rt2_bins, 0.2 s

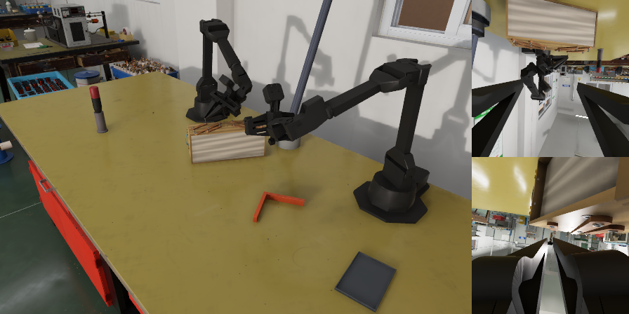R 295 -162 155, 92 -7 -37, 0 98 -19, 6. L 315 114 236, -29 -91 -28, 95 -31 1, 66. Camera 1002 781 664, -58 -64 -50, -74 67 1

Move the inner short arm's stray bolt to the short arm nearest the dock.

0 128 128 125 128 128 128 242 128 128 128 128 128 128 0
